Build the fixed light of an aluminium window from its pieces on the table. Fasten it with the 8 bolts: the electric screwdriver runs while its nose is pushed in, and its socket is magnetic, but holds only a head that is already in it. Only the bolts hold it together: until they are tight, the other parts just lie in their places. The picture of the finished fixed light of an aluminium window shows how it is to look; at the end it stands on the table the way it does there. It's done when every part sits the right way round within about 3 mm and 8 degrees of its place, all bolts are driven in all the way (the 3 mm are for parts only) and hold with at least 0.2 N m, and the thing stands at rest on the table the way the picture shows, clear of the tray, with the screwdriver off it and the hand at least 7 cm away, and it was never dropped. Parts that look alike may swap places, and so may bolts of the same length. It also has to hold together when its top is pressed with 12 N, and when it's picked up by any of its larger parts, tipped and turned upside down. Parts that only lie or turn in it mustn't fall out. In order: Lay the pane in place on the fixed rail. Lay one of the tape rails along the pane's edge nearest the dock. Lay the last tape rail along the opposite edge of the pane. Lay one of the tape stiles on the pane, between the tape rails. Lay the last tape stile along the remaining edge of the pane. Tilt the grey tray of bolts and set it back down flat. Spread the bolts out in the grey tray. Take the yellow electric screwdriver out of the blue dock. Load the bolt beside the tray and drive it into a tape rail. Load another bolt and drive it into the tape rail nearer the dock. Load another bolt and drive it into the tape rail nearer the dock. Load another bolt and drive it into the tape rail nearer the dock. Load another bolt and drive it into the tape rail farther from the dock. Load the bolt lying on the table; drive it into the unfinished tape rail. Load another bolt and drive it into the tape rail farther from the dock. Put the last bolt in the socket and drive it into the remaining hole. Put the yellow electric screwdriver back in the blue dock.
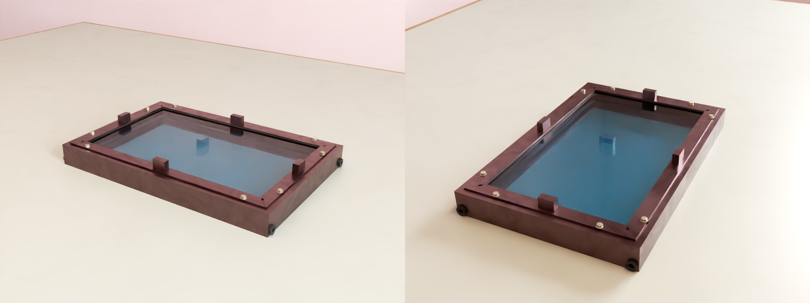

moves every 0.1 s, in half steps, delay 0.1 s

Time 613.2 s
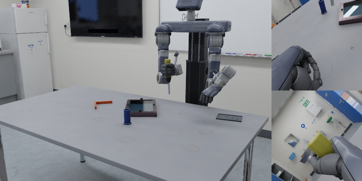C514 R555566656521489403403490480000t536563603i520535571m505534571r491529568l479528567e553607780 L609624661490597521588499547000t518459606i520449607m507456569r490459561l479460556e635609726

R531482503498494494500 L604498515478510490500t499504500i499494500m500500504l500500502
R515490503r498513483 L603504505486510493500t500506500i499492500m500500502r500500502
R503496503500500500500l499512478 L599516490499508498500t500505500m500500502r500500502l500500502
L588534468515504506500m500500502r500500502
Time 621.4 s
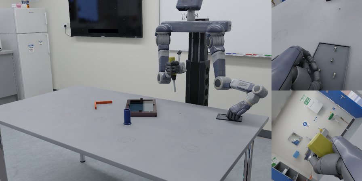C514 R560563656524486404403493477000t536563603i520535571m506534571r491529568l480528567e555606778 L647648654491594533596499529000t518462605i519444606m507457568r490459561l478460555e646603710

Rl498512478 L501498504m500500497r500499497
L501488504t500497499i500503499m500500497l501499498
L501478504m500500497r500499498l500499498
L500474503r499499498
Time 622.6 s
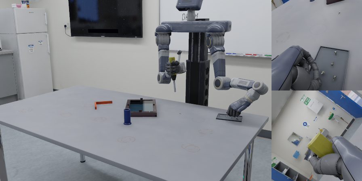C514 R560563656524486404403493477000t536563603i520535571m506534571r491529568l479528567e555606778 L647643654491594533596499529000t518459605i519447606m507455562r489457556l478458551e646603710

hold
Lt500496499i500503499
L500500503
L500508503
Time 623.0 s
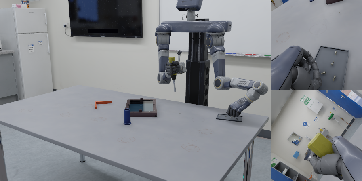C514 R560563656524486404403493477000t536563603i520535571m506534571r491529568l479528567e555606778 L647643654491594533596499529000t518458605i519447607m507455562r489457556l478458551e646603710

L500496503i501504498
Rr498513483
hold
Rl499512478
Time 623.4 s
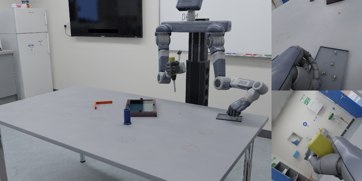C514 R560563656524486404403493477000t536563603i520535571m506534571r491529568l479528567e555606778 L647643654491594533596499529000t518458606i519447607m507455562r489457556l478458551e646603710

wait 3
Lt500498499i500503499m500500502r500500501l500501501
Lt500502500i499498500m499501506r500502504
Lt500506501i499495501m499501509r500502508l501503506
Lt500507501i499494501m500501508r500501504l501501505
Lm500500505r500500502l501501504
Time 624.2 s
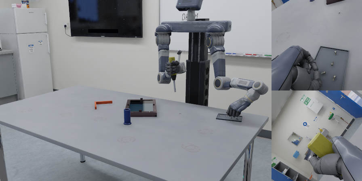C514 R560563656524486404403493477000t536563603i520535571m506534571r491529568l479528567e555606778 L647643654491594533596499529000t518463606i518443608m506457571r490459562l478461556e646603710

Lr500500502
Lt500501500m500500502l500500502
Lm500500502
Rm500511484 Lr500500502
Ll501500502
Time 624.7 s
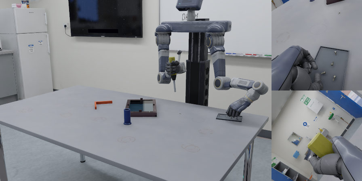C514 R560563656524486404403493477000t536563603i520535571m506534571r491529568l479528567e555606778 L647643654491594533596499529002t518465607i518441608m506457574r490459565l478461559e646603710

hold
Lr500501501
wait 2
L500498500
L502494490
L504492483
L506490482
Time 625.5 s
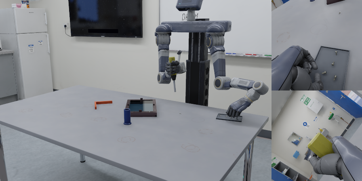C514 R560563656524486404403493477000t536563603i520535571m506534571r491529568l479528567e555606778 L647643653491594533596499529002t518465607i518441608m506457574r490460566l479461560e646602709

L505492488
L503494495
hold
hold
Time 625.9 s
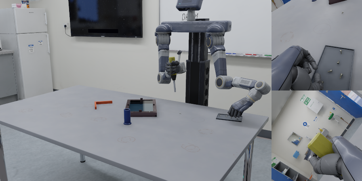C514 R560563656524486404403493477000t536563603i520535571m506534571r491529568l479528567e555606778 L648641650491594533596499529002t518465607i518441608m506457574r490460566l479461560e647600705

hold
hold
hold
Rr499513483l498512478
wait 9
Rm499511485l499512478
hold
hold
hold
hold
hold
hold
hold
hold
Rr498513483
hold
Rm500511485
hold
hold
hold
hold
L500486503500498500500
L501470502500496500500
L514470498498480501500
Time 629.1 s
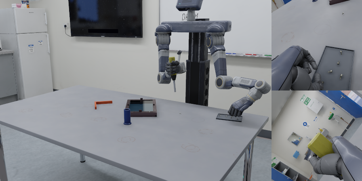C514 R560563656524486404403493477000t536563603i520535571m505534571r491529568l479528567e555606778 L648640650491594533595499530002t518465607i518441608m506457574r490460566l479461560e647600705

L529482497497460505500
L536500496497452505500
L535512494497454505500
L523522496498468504500
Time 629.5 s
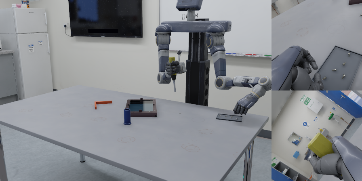C514 R560563657524486404403493477000t536563603i520535571m505534571r491529568l479528567e555606778 L654637648479594527583502556002t518465607i518441608m506457574r490460566l479461560e647602708

L510528499
Rl498512478 L501522504499498498500
hold
hold
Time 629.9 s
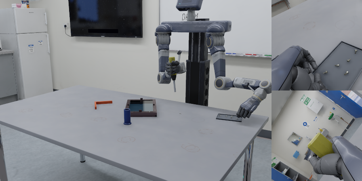C514 R560563656524486404403493477000t536563603i520535571m505534571r491529568l479528567e555606778 L656643648476594524577503564002t518465607i518441608m506457574r490460566l479461560e647603711

Rm500511484
hold
hold
hold
hold
hold
Rl499512478
hold
hold
hold
Rr499513483
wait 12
L494504508500506500500
L483514517500512500500
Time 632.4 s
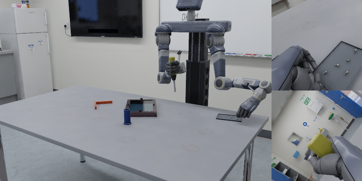C514 R560563656524486404403493477000t536563603i520535571m506534571r491529568l479528567e555606778 L656642648476594524577503563002t518465607i518441608m506457574r490460566l479461560e647603711

L481520518500512500500
L491520511500508500500
L497512505
L500504503
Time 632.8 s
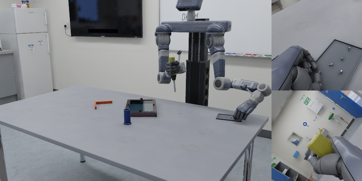C514 R560563656524486404403493477000t536563603i520535571m506534571r491529568l479528567e555606778 L653647650478594526582503557002t518465607i518441608m506457574r490460566l479461560e646604712

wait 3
Rr498513483
hold
Rm500511485 L501502504
L501504504
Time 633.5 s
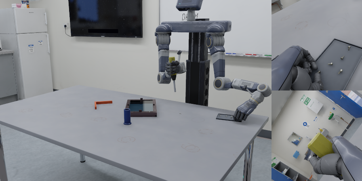C514 R560563656524486404403493477000t536563603i520535571m506534571r491529568l479528567e555606778 L653647650478594526582503557002t518465607i518440608m506457574r490460566l479461560e646604712

hold
hold
hold
Li500501499
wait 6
Lt500496500i501505500
Rl498512478
hold
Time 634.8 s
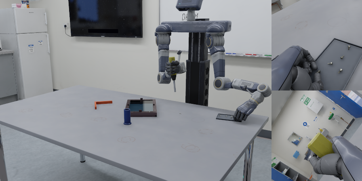C514 R560563656524486404403493477000t536563603i520535571m506534571r491529568l479528567e555606778 L653648650478594526582503557001t518465606i518441608m506457574r490460566l479461560e646604712

L500502503i500505500
Lt499498500
Lt499497500
Lt499496500
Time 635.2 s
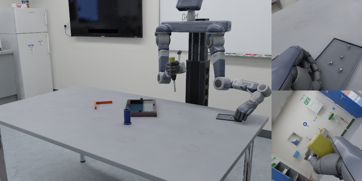C514 R560563657524486404403493477000t536563603i520535571m506534571r491529568l479528567e555606778 L653648651478594526582503557000t518462607i519448608m506457574r490460566l479461560e646604712

Lt499498500
Lt499500499m500500499r500500499l500500499
Lm500500498r500500498l500500498
hold
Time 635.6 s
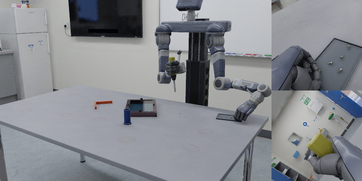C514 R560563657524486404403493477000t536563603i520535571m506534571r491529568l479528567e555606778 L653648651478594526582503557000t518461607i519448608m506457574r490460566l479461560e646604712

Rl499512478 L500502503t500497498i501504497m500500497r500500497l500500498
Lt500495498i501505497m500500497r500500497l500500497
L500496503m500500497
Rm499511484 L500488503i501505497m500500497r500500497l501499498
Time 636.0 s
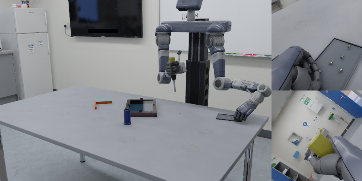C514 R560563657524486404403493477000t536563603i520535571m506534571r491529568l479528567e555606778 L653648650478594526582503557000t518461606i519448608m507457571r490460563l479461557e646604712

L500478503m500500497r500500497l501499498
L500470503t500495497m500500497l501499498
L500476503m500500497r500499497l500500498
Lm500500497l500500498
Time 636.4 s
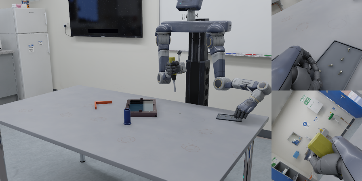C514 R560563656524486404403493477000t536563603i520535571m505534571r491529568l479528567e555606778 L653644651478594526582503557000t518461606i519448608m507456567r490460560l479460554e646604712

Lm500500497r500499498
Rr499513483 Lm500499498r500499498l500499498
hold
Lm500499499r500499499
Lr500498499l500499500
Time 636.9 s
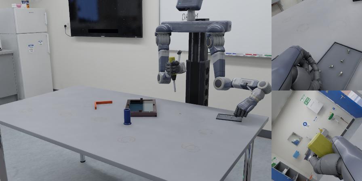C514 R560563656524486404403493477000t536563603i520535571m505534571r491529568l479528567e555606778 L653643651478594526582503557000t518461606i519448608m507455563r490458556l478459551e646604712

hold
Rm500511485
hold
L497494505499498498500
L486484512496490495500
L474472522492480491500
L460458534489470483500
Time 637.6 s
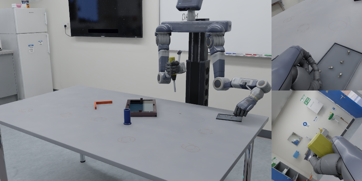C514 R560563656524486404403493477000t536563603i520535571m505534571r491529568l479528567e555606778 L652642651479595524580503560000t518461606i519448608m507455563r490457556l478458551e645605714

L450446543485462479500
L436438546486460480500
L428438542491462484500
L421444533503470500500
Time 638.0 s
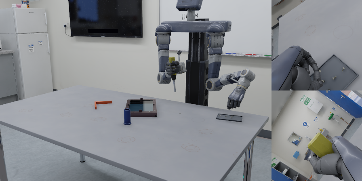C514 R560563657524486404403493477000t536563603i520535571m505534571r491529568l479528567e555606778 L642631659488599511562499579000t518461606i519448608m507455563r490457556l478458551e638611735

L414456523515482518500
L412472511528494534500t501495498
L413484503536504546500
L415492501541510552500
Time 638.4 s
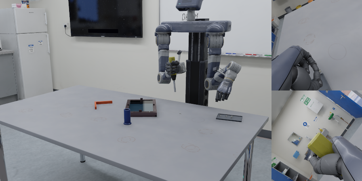C514 R560563657524486404403493477000t536563603i520535571m505534571r491529568l479528567e555606778 L623621664477595518550496587000t518461606i519448608m507455563r490457556l478458551e638611740

L413494503539512553500
L413496503539512553500
L415496501539512553500
Rl498512478 L413496503539512553500
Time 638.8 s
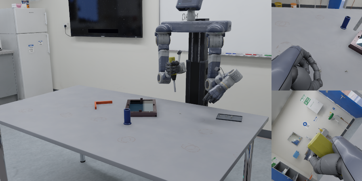C514 R560563656524486404403493477000t536563603i520535571m505534571r491529568l479528567e555606778 L600619665444565551561491579000t518461606i519448608m507455563r490457556l478458551e635610730

L412498504539510553500
L412498504539510553500
Rr498513483 L412500504539510553500
L410500502538510554500
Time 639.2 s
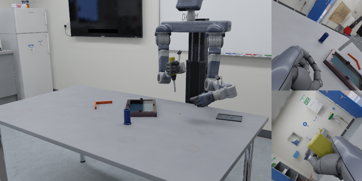C514 R560563656524486404403493477000t536563603i520535571m505534571r491529568l479528567e555606778 L580617666432521570571494570000t518461606i519448608m507455563r490457556l478458551e632608724

L413498503537508550500
Rm500511484 L427492507531506540500
L443486514520504527500
L463480518510502515500
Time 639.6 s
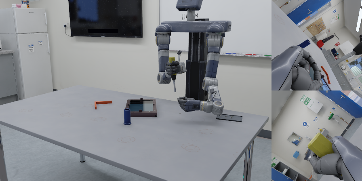C514 R560563656524486404403493477000t536563603i520535571m505534571r491529568l479528567e555606778 L565615667436483575576501565000t518460606i519448608m507455563r490457556l478458551e627606719

Rl499512478 L481476518
L495484512
L498494507
L500496503
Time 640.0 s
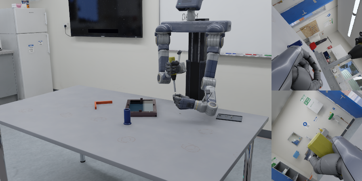C514 R560563657524486404403493477000t536563603i520535571m506534571r491529568l479528567e555606778 L560611670439475575577503564000t518460606i519448608m507455563r490457556l478458551e625606721

hold
L500498503
hold
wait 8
L501498502499500498500t501493496i502508495m500500501r500500501
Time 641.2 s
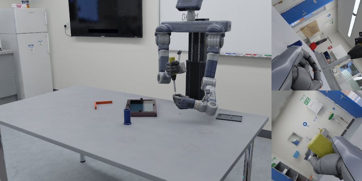C514 R560563656524486404403493477000t536563603i520535571m506534571r491529568l479528567e555606778 L560611670438475575577503564000t518460606i519448608m507455563r490457556l478458551e625606721

L504496502498498494500t502487492i503512491l501501501
L506492500498498491500t502484490i503515489
L503490503500500494500
L500490503t502484489i504516488r500500499l500500499
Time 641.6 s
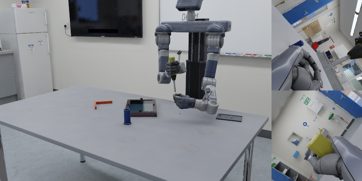C514 R560563656524486404403493477000t536563603i520535571m506534571r491529568l479528567e555606778 L560610669437478575576501565000t518460606i519448608m507455563r490457557l479459552e626607722

L498492504m500500499
L498492504l500499499
L498492504
L500494506
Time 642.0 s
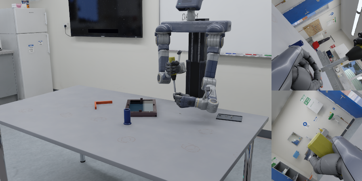C514 R560563656524486404403493477000t536563603i520535571m506534571r491529568l479528567e555606778 L560609669437478575576500565000t518460606i519448608m507455563r490457556l478458551e626607723

Rr499514483 L498496507
L497496505
L497496505
hold
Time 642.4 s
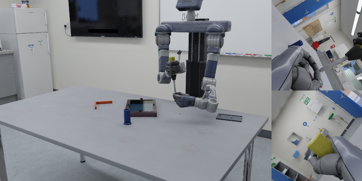C514 R560563656524486404403493477000t536564603i520535571m506534571r491529568l480528567e555606778 L560609670437478575576500564000t518460606i519448608m507455563r490457556l478458551e626607724

L498498504497500497500
L498498504496500495500
L498496504494500492500
Ri502509482 L500496503493500488500
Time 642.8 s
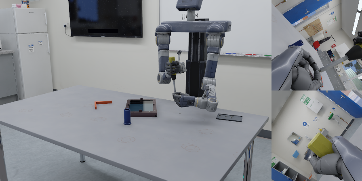C514 R560563656524486404403493477000t536564603i520535571m506534571r492529568l480528567e555606778 L559609670437481575576499564000t518460606i519448608m507455563r490457556l478458551e626607724

Rm500511485 L503496500491500486500
L503496500491500486500
Rl498512478 L503496500493500488500
L504496502494500492500
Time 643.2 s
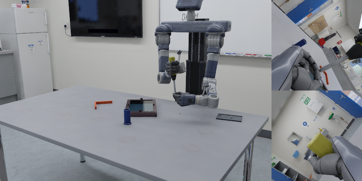C514 R560563656524486404403493477000t536563603i520535571m506534571r492529568l480528567e555606778 L560609670435491576576496565000t518460606i519448608m507455563r490457556l478458551e627607724

L501496502499500498500
L498496504
L498494504
Ri501509482r498513483 L500492506
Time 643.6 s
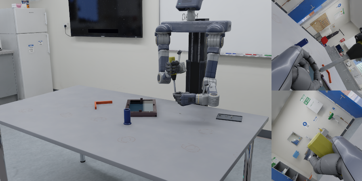C514 R560563656524486404403493477000t536563603i520535571m506534571r492529568l479528567e555606778 L560609670435494576576495565000t518460606i519448608m507455563r490457556l478458551e627608724

L498488507
L498486507500500503500
L497488505
L497490505500500503500
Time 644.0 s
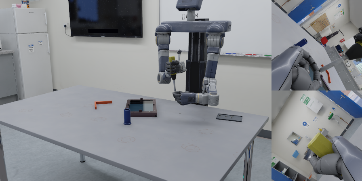C514 R560563657524487404403493477000t536564603i520535571m506534571r491529568l479528567e555606778 L560607670435493576576495565000t517460606i519448608m507455563r490457556l478458551e627608725

Rl499512478 L498492504501500502500
hold
hold
L500496503
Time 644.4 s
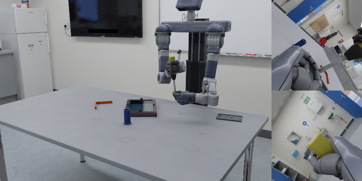C514 R560563656524487404403493477000t536564603i520535571m506534571r491529568l480528566e555606778 L559607671435492576576496565000t517460606i519448608m507455563r490457556l478458551e627608725

L498502501
Rm499511485 L500506500
L500506500500500503500
L500504503
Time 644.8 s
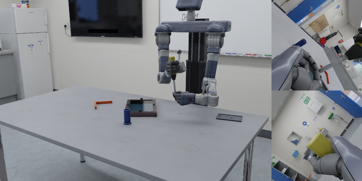C514 R560563656524487404403493477000t536564603i520535571m506534571r491529568l480528567e555606778 L559608670435492576576496564000t517460606i519448608m507455563r490457556l478458551e627608724

L500502503
Lt504484489
hold
hold
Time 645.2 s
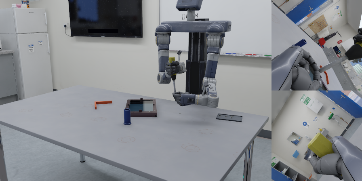C514 R560563656524486404403493477000t536564603i520535571m505534571r491529568l480528566e555606778 L559608670436490576576497564000t518460606i519448608m507455563r490457556l478458551e627607724

Rl498512478
Li504515489
Lt503488493i503512492
Ri501510482 L501500504t502491495i502509494
Lt502493496i501507496
L501502502t502495497i501506497
L501506502t502496497i501505497
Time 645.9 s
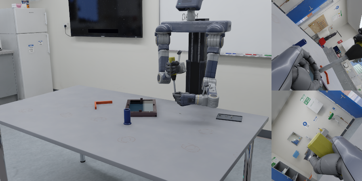C514 R560563657524486404403493477000t536564603i520535571m505534571r491529568l479528566e555606778 L560608670436491576576497564000t518460607i519448608m507455563r490457556l478458551e627607724

L501510502t501496498i501504498
Rm500511484 L500512503500496500500t500497498i501503498m500500501r499500501l500501501
L503512503498490501500t499497498m500500502
L503510503500480503500t498497499i500502499m500500503r500501502l501501502
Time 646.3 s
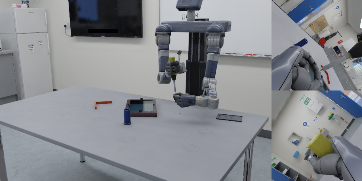C514 R560563656524485404403493477000t536564603i520535571m505534571r491529568l479528566e555606778 L560611670435491575576497565000t520460606i520450607m507455563r490457556l478458551e627607724

L503508503500470506500m500501503r500501502l501501502
L504506505498464507500t499498499i500501499m500501503r500501502l501501502
Rl499513478 L504502505497462505500r500500502
L501500504498468507500m500500502r500500502l500500501
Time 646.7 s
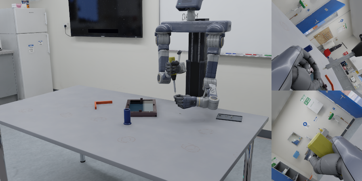C514 R560563656524486404403493477000t536564603i520535571m505534571r491529568l479528566e555606778 L560613669421489561561500579000t518460607i519450607m507456566r490458559l479460553e631610734

L501500504498474507500l500500501
L500500503498482504500l500500501
hold
Lr500501501
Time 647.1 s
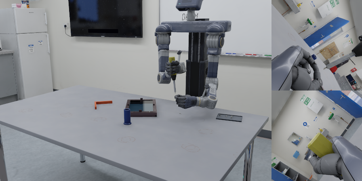C514 R560563657524486404403493477000t536564603i520535571m505534571r491529568l480528567e555606778 L560613669411486544544503590000t518459606i519449607m507456568r490458560l478460555e637611744

Lm500500501
hold
Rl498512478 Ll501500501
hold
hold
hold
Rm500511485
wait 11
Rl499513478
hold
hold
hold
hold
hold
hold
hold
R500496503l498512478
R491492502 L503508497500502497500
R480486501500504500500 L504520492498502494500
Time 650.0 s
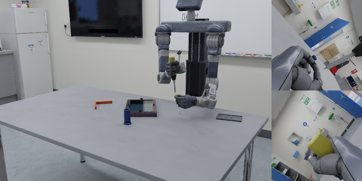C514 R560563656524486404403493477000t536564603i520535571m506534571r491529568l480528567e555606778 L560613669411486544544503590000t518459606i519449607m507456569r490459562l479460556e637611744

R456494501498508501500 L473522486490506479500
R431510498497512503500 L432518487485512463500
R411522497495514504500 L407516486483516455500
R405524496495514504500 L399518486482516450500
